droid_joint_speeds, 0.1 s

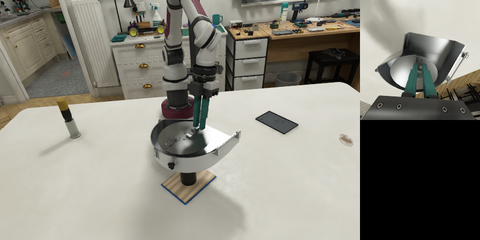R joints -16 22 96 -30 66 46, 422 76 211, 15 -14 -98, 67 74 -1, 12. Camera 993 50 613, -83 -4 -56, 1 100 -9

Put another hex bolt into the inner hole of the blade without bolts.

[-0.12, 0.07, -0.32, 0.00, 0.57, -0.41, 0.85]
